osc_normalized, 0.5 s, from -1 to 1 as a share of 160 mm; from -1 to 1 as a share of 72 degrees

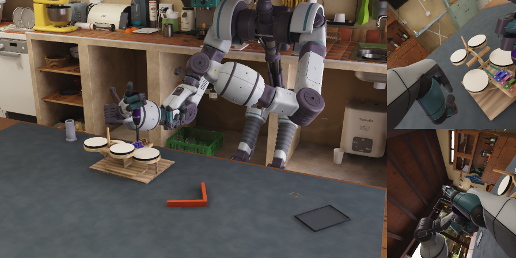R 737 -224 1027, -36 85 39, 93 32 16, 0, tips 89 115 98, 31 47 95, 7 38 76. L 805 -87 934, 0 0 -100, -99 17 0, 0, tips 24 -44 134, 27 -72 135, 9 -54 93. Base. Camera 2140 709 1547, -82 -44 -37, -47 88 0

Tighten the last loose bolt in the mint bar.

[0.001, 0.001, 0.013, 0.000, 0.000, 0.000, 1.00, 0.000, 0.000, 0.000, 0.000, 0.000, 0.000, 0.000, 0.000, 0.000, 0.000, 0.000, 0.000, 0.000, 0.000, 0.000, 1.00, 0.000, 0.000, 0.000, 0.000, 0.000, 0.000, 0.000, 0.000, 0.000, 0.000, 0.000, 0.000]
